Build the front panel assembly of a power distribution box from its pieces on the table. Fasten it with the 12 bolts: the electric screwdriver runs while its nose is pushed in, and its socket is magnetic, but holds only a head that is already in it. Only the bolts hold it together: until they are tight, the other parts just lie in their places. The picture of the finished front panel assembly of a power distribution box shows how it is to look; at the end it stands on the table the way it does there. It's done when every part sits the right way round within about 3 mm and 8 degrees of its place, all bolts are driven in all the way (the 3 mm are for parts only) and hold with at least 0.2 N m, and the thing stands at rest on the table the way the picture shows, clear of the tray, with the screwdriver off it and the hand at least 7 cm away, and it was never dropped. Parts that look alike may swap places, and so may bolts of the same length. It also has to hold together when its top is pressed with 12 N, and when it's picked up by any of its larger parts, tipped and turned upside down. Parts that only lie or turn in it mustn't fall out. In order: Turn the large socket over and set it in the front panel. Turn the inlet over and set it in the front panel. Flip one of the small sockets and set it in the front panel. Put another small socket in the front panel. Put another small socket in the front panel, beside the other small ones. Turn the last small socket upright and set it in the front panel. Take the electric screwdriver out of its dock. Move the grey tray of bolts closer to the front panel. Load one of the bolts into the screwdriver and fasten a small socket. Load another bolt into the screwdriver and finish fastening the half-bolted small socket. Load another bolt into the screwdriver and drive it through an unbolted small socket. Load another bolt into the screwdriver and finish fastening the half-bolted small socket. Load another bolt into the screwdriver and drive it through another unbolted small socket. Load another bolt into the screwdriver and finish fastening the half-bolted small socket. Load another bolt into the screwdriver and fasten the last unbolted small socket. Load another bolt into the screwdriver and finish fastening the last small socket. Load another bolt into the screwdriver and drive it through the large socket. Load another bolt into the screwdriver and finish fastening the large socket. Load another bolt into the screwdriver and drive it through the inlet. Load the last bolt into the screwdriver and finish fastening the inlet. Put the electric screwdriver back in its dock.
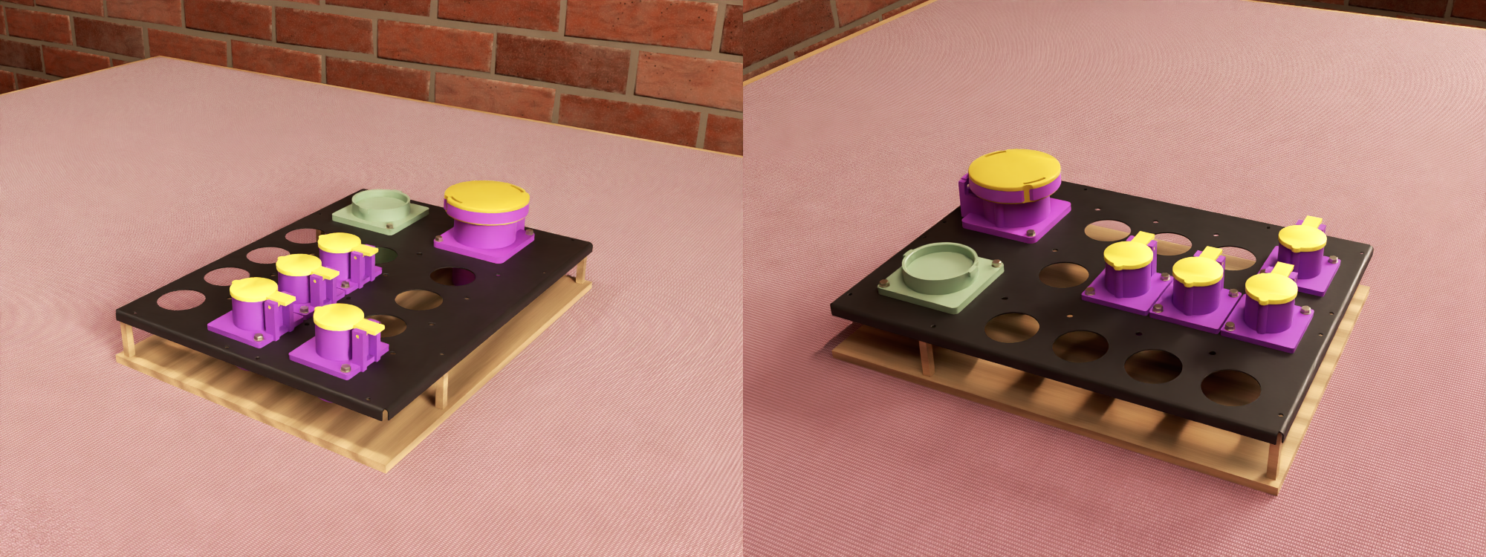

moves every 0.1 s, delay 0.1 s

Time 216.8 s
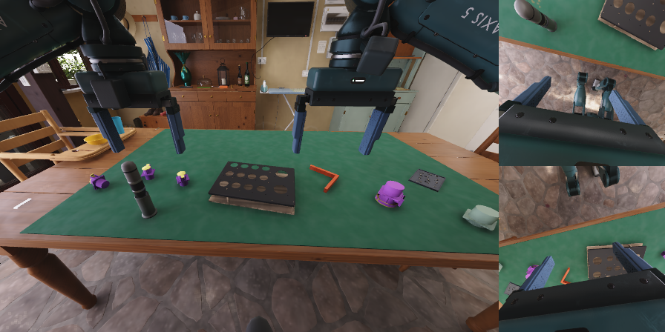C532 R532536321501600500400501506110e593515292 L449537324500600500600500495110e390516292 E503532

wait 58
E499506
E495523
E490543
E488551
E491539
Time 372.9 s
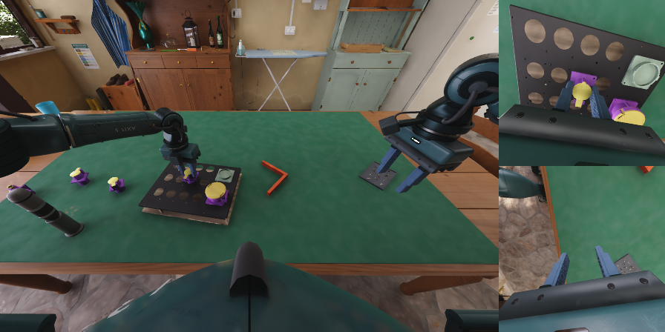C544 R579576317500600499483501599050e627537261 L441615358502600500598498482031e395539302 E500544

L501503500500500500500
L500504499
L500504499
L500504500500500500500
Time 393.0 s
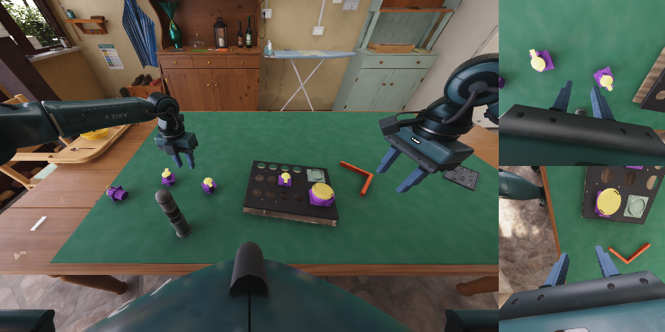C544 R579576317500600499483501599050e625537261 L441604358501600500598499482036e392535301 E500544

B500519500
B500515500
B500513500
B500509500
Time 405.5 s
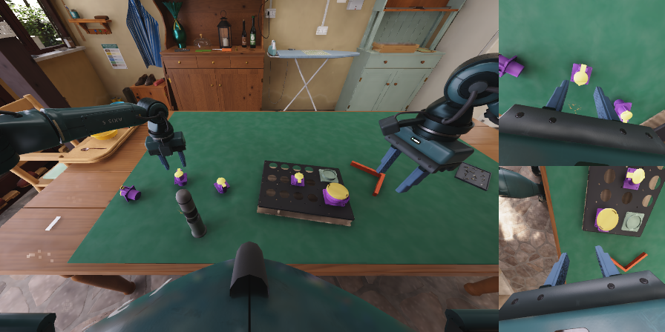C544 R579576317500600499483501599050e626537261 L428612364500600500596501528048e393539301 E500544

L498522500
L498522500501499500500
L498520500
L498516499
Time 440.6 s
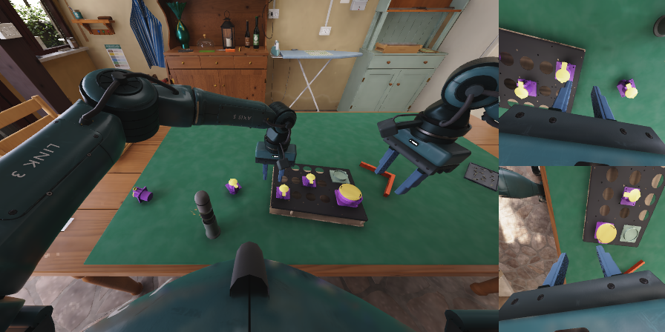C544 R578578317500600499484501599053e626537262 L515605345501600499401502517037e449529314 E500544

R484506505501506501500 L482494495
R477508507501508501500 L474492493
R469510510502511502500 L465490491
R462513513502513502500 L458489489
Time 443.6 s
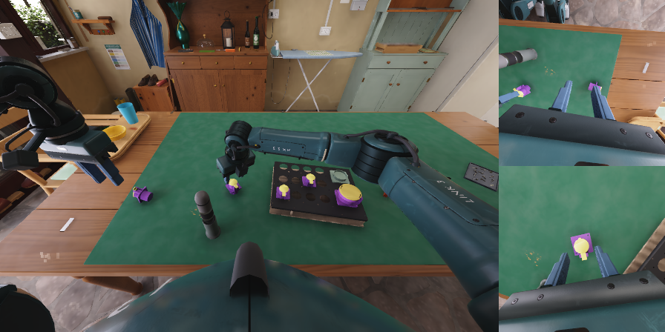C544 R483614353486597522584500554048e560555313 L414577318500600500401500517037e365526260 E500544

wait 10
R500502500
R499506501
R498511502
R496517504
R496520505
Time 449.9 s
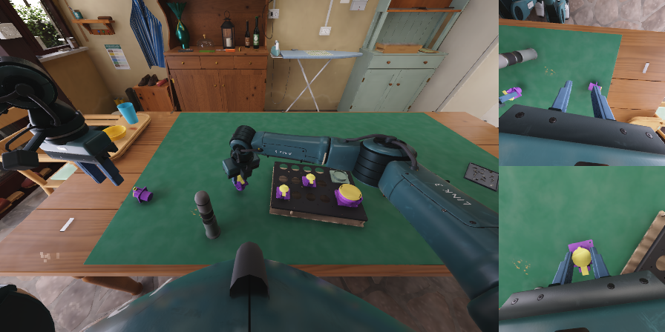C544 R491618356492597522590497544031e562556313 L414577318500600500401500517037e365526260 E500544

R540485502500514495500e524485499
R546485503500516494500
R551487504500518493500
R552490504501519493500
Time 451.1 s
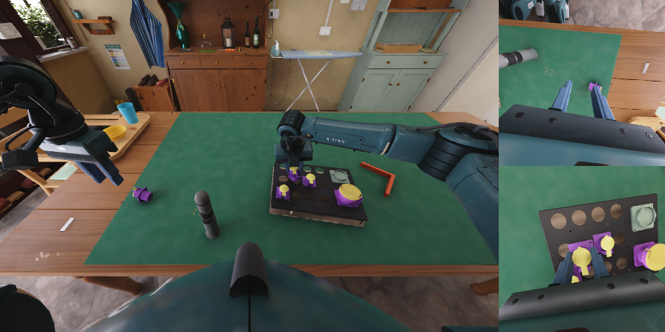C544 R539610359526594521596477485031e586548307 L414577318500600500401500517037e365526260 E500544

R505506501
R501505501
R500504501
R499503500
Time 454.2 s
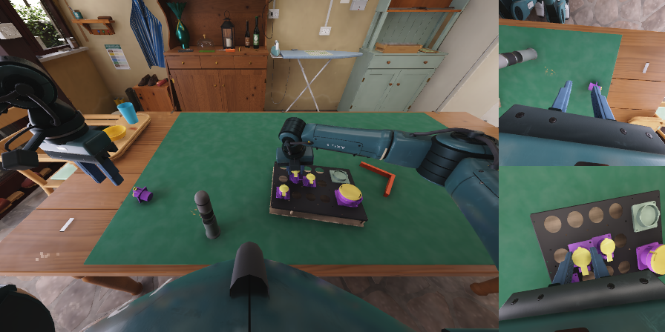C544 R540614360526594522596477483031e586550306 L414577318500600500401500517037e365526260 E500544

R498502500500500501500
R499502500501500503500
R500502500501499507500
R501501500501499509500
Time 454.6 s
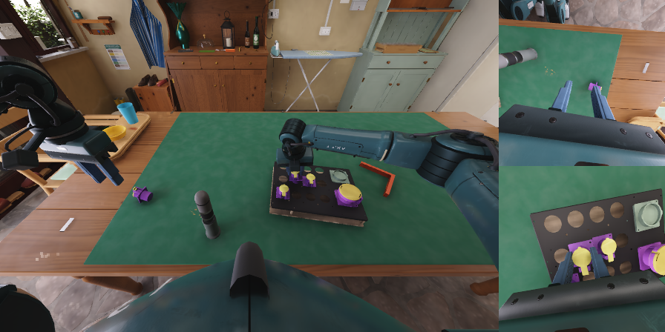C544 R540615360523595523597481483031e588551306 L414577318500600500401500517037e365526260 E500544

R501501500501500510500
R501501500502500509500
R501502500502500509500
R501501500502500508500
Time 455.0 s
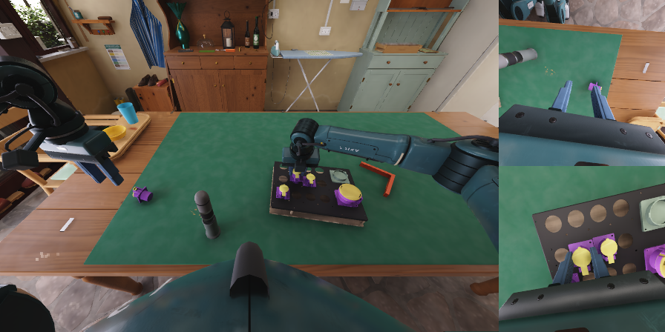C544 R541615360513596525598492483031e593552303 L414577318500600500401500517037e365526260 E500544

R501500500501500507500
R500501500501500506500
R500502500501500505500
R500503500
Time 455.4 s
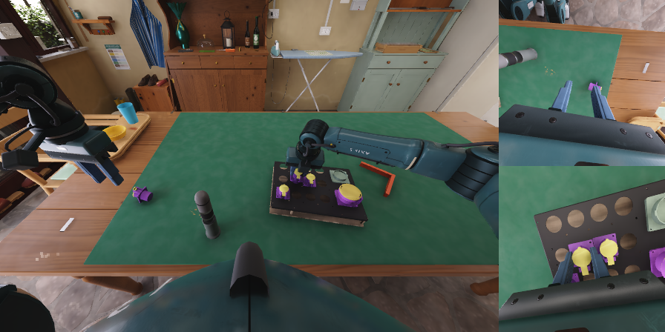C544 R542616359503596526598501482031e598553299 L414577318500600500401500517037e365526260 E500544

R499504500500499502500
R499504500
R500505500500500500500
R500506500
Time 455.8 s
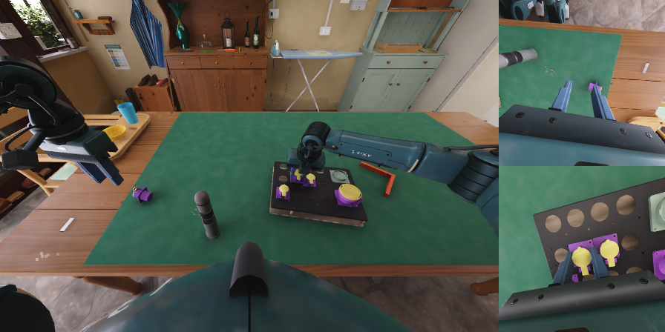C544 R542618359502596526599502483031e598554299 L414577318500600500401500517037e365526260 E500544

R500507500500500499500
R500507500
R500508500
R500508500
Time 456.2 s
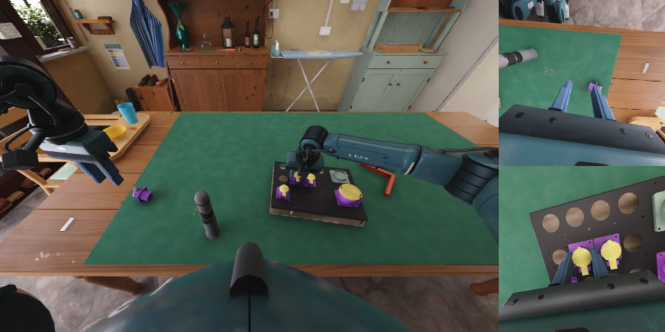C544 R542621360503596526599502483031e598555299 L414577318500600500401500517037e365526260 E500544

R500508500
R500509500
R500501501500500500500
hold
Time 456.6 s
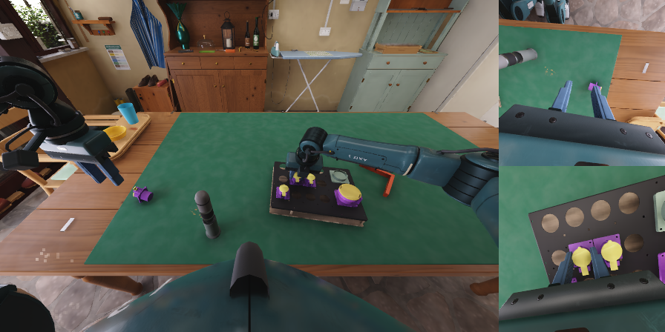C544 R542621360503596527599502483031e598555299 L414577319500600500401500517037e365526261 E500544

hold
hold
hold
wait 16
R500501501500500500515
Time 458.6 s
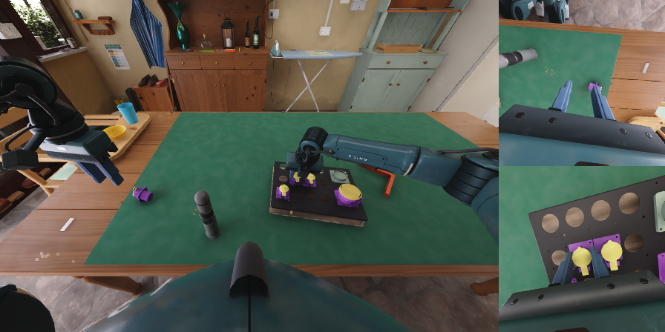C544 R542621360503596527599502483031e598555299 L414577319500600500401500517037e365526260 E500544

R500501501500500500506
hold
R501498500
R501495500
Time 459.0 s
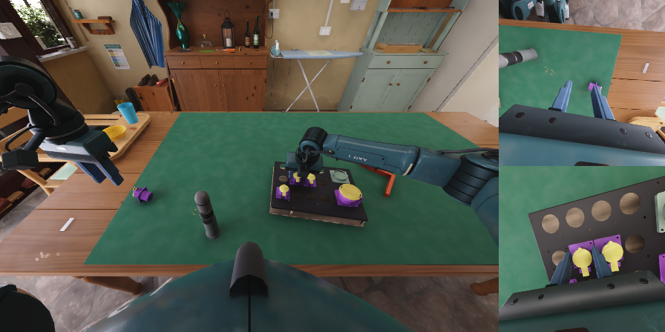C544 R542621360503596527599502483037e597555299 L414577318500600500401500517037e365526260 E500544

R500488500
R499482499
R499476499
R500473499
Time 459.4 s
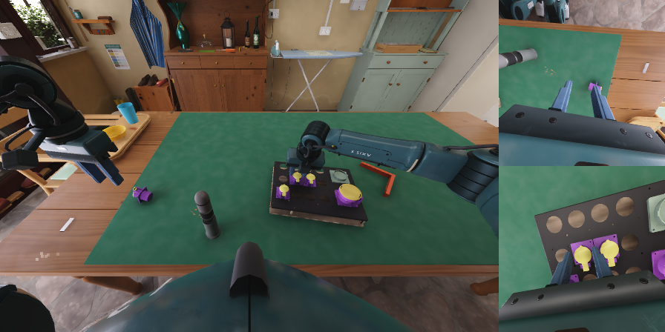C544 R542614360503596527599502483037e598553299 L414577318500600500401500517037e365526260 E500544

R500475500
R500481500
R500490500
hold
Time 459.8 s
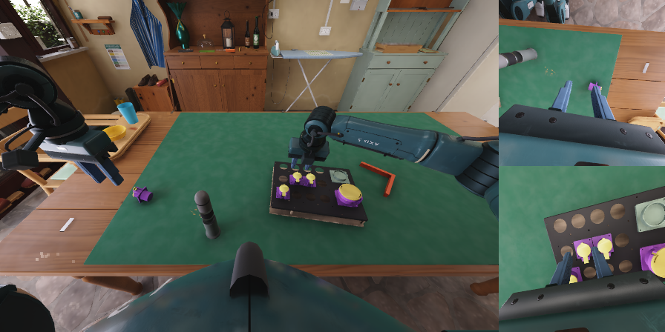C544 R542606359503596527599502483037e599549299 L414577318500600500401500517037e365526260 E500544

hold
R500500500
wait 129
L500500501500499500511
L498502502500498499500
L497505504499495498500
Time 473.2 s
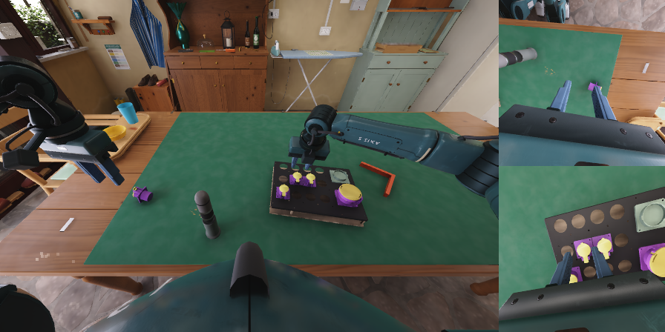C544 R542606360503596527599502483037e599549299 L414577319500600500401500516045e365526260 E500544

L494508506499492497500
L492511508498488495500
L488515510497484494500
L486518513496481493500
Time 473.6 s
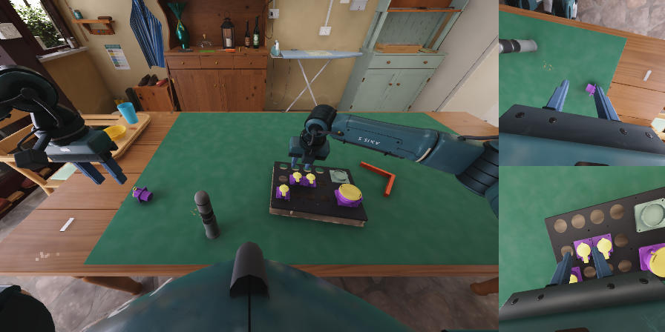C544 R542606360503596527599502483037e599549299 L410582322507600498400507499048e365528260 E500544

L484519516496478492500
L483520517495476491500
L482522518493474491500
L482523519492474492500
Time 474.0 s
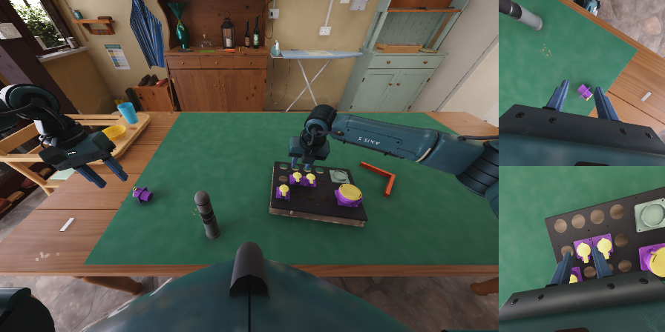C544 R542606360503596527599502483037e599549299 L403591329521598494408518464048e365531262 E500544

L483523520492475492500
L484523519491476492500
L482522518490476492500
L481522518489476492500
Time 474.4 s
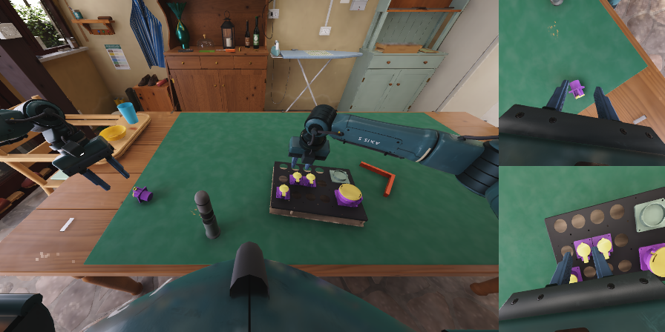C544 R542606359503596527599502483037e599549299 L395600337536593491430520432048e368533269 E500544

L481522518488476493500
L482522518487477493500
L485522517488479493500
L488522515489482494500
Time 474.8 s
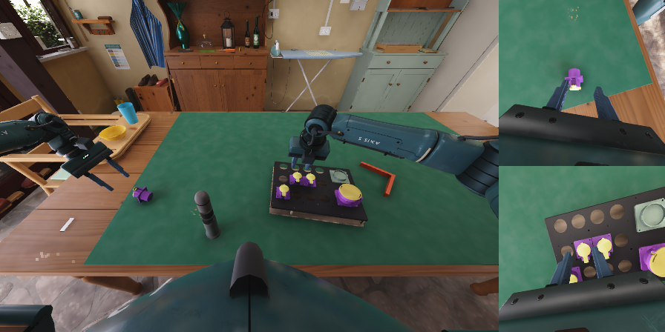C544 R542606359503596527599502483037e599549299 L388610344549586488459512410048e373538280 E500544

L491521512490485496500
L495519509492488497500
L498516506495492498500
L500512504496495499500
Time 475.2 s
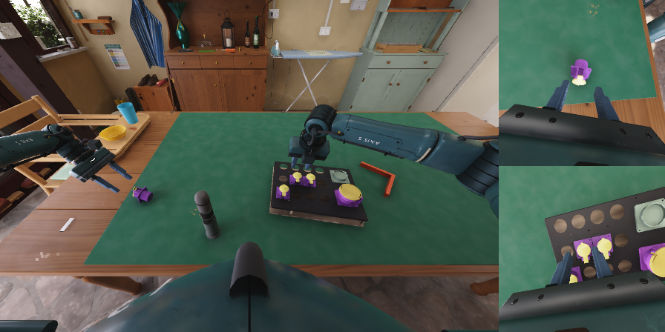C544 R542606359503596527599502483037e599549299 L386618348556582488476502403048e380546289 E500544

L501508502498497499500
L502505500
hold
hold
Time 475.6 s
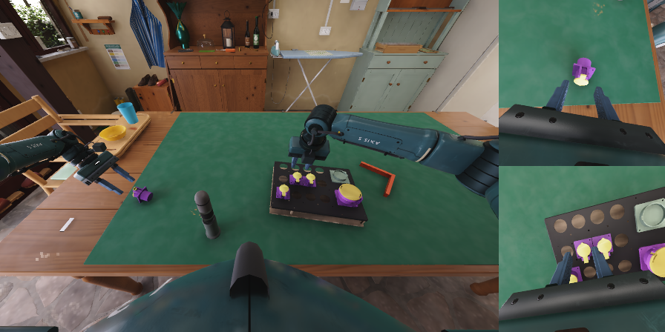C544 R542606360503596527599502483037e599549299 L386620348557581488478500402048e382549290 E500544

hold
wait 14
L502502500
L504506500
L507510499
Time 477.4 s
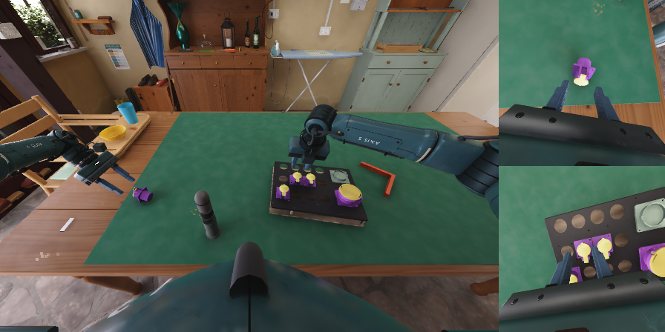C544 R542606360503596527599502483037e599549299 L387621348557581488478500402048e381549290 E500544

L511515498
L511517498
L510517498
L508512499
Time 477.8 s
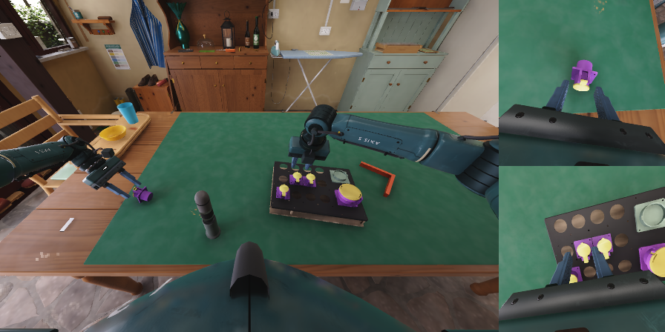C544 R542606360503596527599502483037e599549299 L391627348557581488478500402048e382551290 E500544

L505508499
L502504500
L501501500
hold
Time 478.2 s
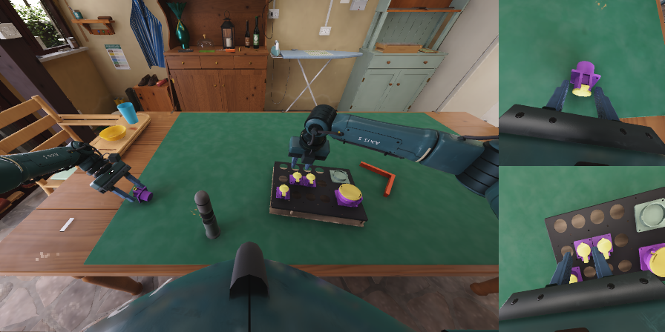C544 R542606360503596527599502483037e599549299 L393630347557581488478500402048e382552290 E500544

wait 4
L500500500500500500460
L500500500500500500460
L500500500500500500460
hold
hold
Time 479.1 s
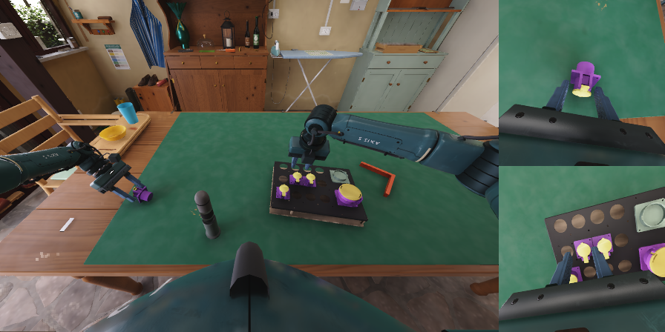C544 R542606360503596527599502483037e599549299 L393630347557581488478500402043e382552290 E500544

L500500500500500500461
hold
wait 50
R501499500 L500499500
R504497499499500500500 L500497500
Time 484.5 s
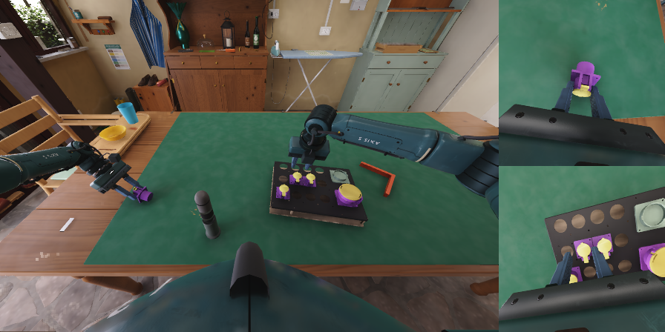C544 R542606360503596527599502483037e599549299 L393630347557581488478500402031e382552290 E500544

R508495497 L501494500
R513494495498500500500 L504492500501501500500
R517492493497500500500 L508492501503502500500
R522489491497500501500 L513491502505502500500
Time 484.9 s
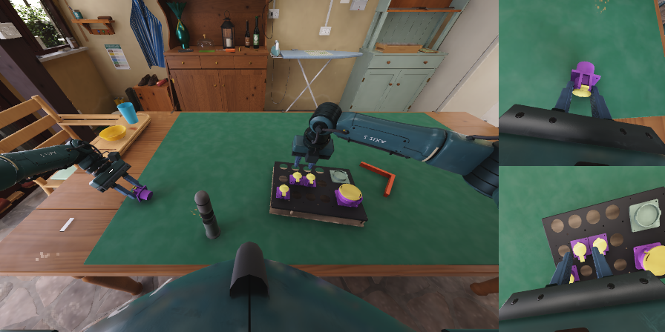C544 R546604358503597525599501483037e602548296 L394627347557581488477501403031e380549288 E500544

R527487488496500501500 L519490503506503500500
R532484486495500500500 L524489503508505501500
R536481485495500500500 L530489504510507501500
R540479483494500500500 L535488504512507501500e494485492
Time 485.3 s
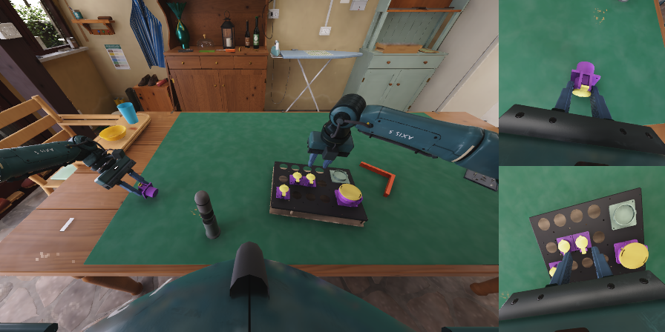C544 R558598353502598519599501483037e611545289 L402623349555583493472511405031e376544285 E500544

R543478481493500501500 L541488505514508501500
R543478481493500501500 L546489506515509502500
R541481481493500500500 L551492506516511503500
R538479485494500500500 L554491506517511504500
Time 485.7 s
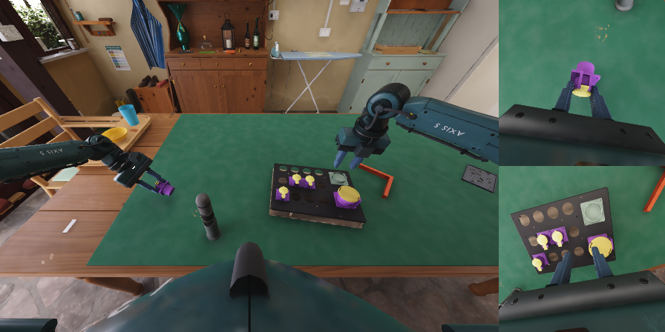C544 R576591345501600510599501483037e619542278 L420621351553585503459529413031e375542284 E500544

R535481487495500500500 L555492505517511504500
R531485489496500500500 L553493505517511504500e512488514
R525488490496500500500 L552494507517512505500
R520490491496501500500 L552493507517512506500
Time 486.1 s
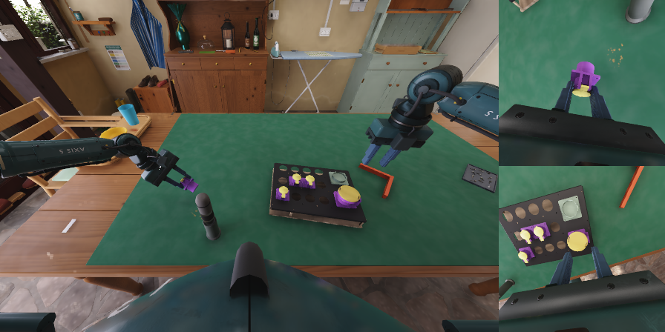C544 R589582339500600503599500483037e622540272 L443616353549586517444545431031e380535289 E500544

R515490493 L554491506517512506500e524487523
R511495496498500500500 L553493505516511507500e526492523
R507497498 L553493506516511508500e530495524
Re500496499 L553492507516511508500
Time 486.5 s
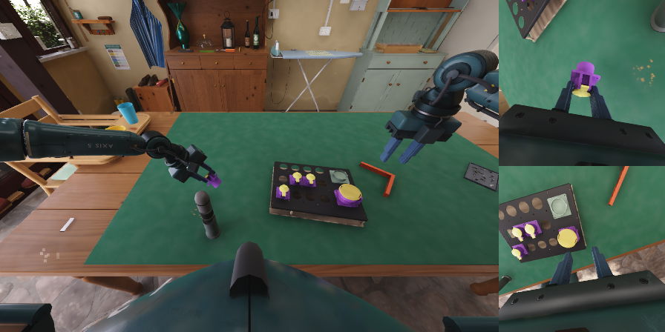C544 R595578337500600499598500483037e623539270 L466613356544585529429553454031e392531299 E500544

L552492507515511509500
R500499500 L553493507515511510500
L554494508515510510500
L553493507515510510500
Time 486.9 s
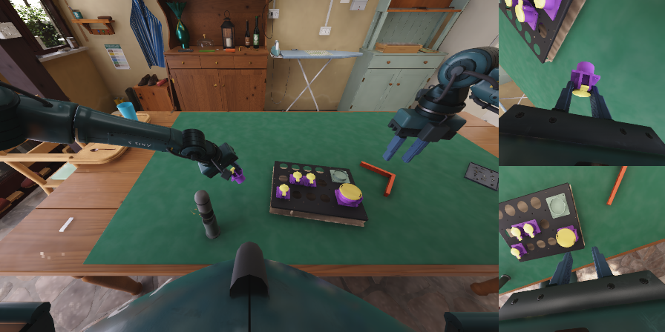C544 R596577336500600499599500483037e623537269 L489609359539583541416550478031e410528309 E500544

L550493506515510510500e549497515
L547494506514510510500
L544496506512509510500
L539499505510507509500
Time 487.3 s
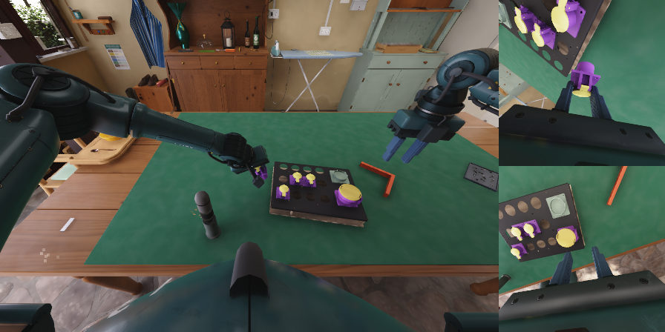C544 R596578336500600499599500483037e623538269 L510607361533578552408539500031e431528314 E500544

L534500504509506507500e539501502
L527502503507505506500
L522503503506505506500
L516505502504503505500
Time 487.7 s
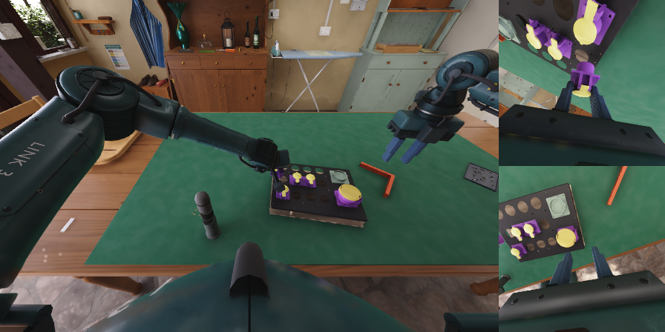C544 R596578336500600499599500483037e623538269 L523608363530575559405528512031e445529314 E500544

L511505502503502503500
L506506501
L502507500501501500500
L500506501
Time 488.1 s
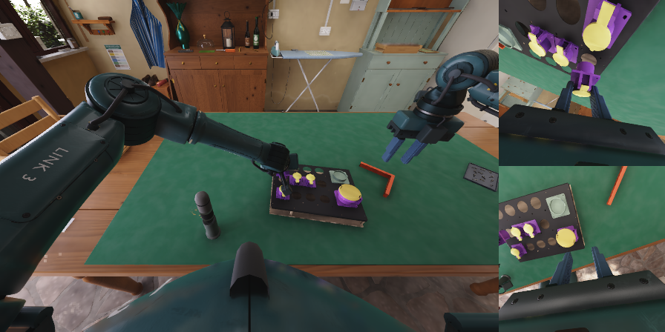C544 R596578336500600499599500483037e623538269 L528610363528574561404524516031e449532314 E500544

L500504501
hold
hold
hold
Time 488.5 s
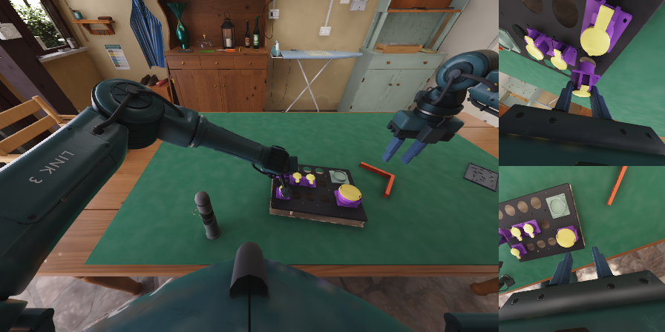C544 R596578336500600499599500483037e623538269 L528612364529574561404524516031e449533314 E500544

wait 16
L500503499
L500505499499500500500
L500505499
hold
L499502500
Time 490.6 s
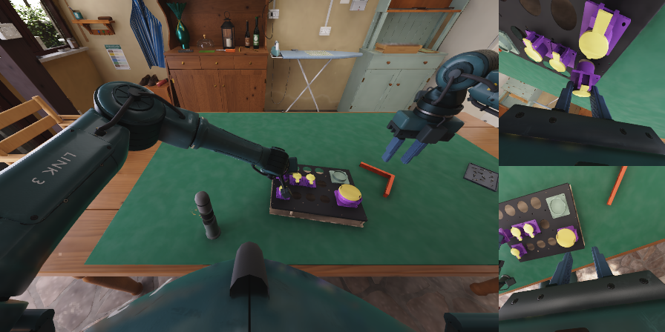C544 R596578336500600499599500483037e623538269 L528613363529574560404524516031e449534314 E500544

L498502500
L498502500501500502500
L499501500501500504500
L500502500501500508500
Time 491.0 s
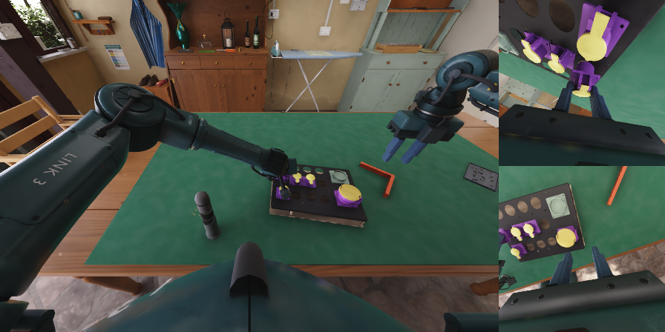C544 R596578336500600499599500483037e623538269 L527614363529574561404524516031e449534315 E500544

L501502500501500510500
L501501500501500510500
L501501500502500509500
L501501500502499508500
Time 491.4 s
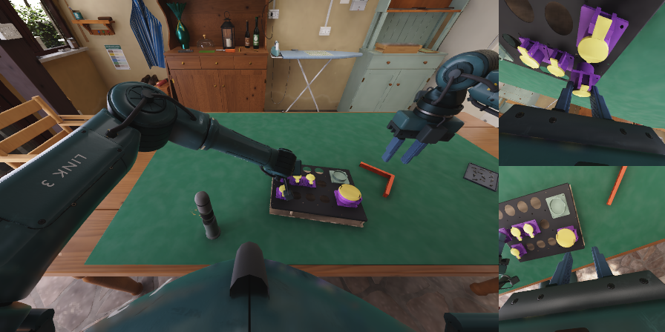C544 R596578336500600499599500483037e623538269 L529614363519576562402511517031e456533313 E500544

L500502500501499508500
L500502500501500507500
L500503500501500505500
L499503501501500504500
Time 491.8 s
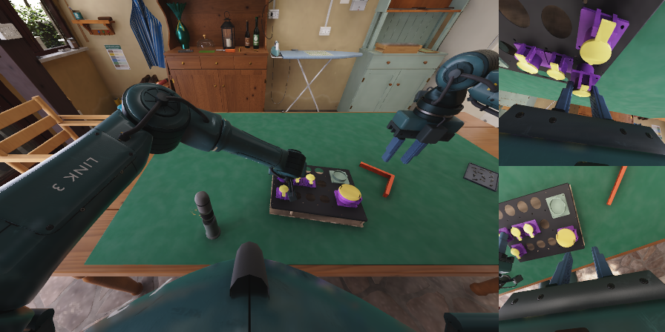C544 R596578336500600499599500483037e623538269 L530615363512576564401501517031e461534312 E500544

L499503501500500503500
L499503501
L499504500500499501500
L499505500500499500500
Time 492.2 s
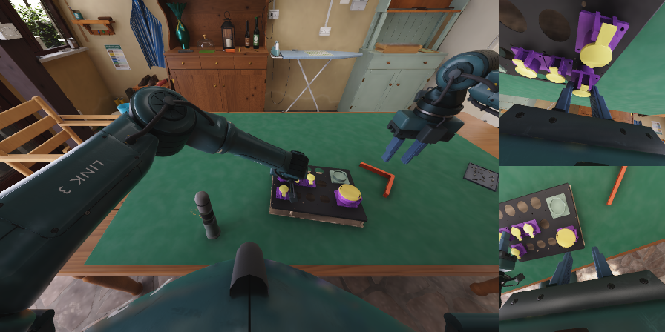C544 R596578336500600499599500483037e623538269 L530616363510577563402499517031e462535312 E500544

L499507500
L499507500
L499507500500500500500
L500507500
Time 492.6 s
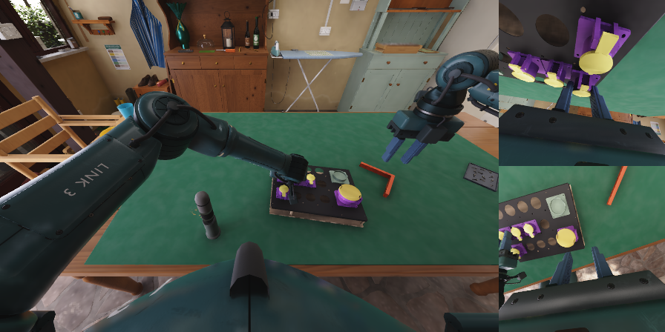C544 R596578336500600499599500483037e623538269 L530619363510576564401499517031e463537312 E500544

L500507500
L500507500
L499508500
hold
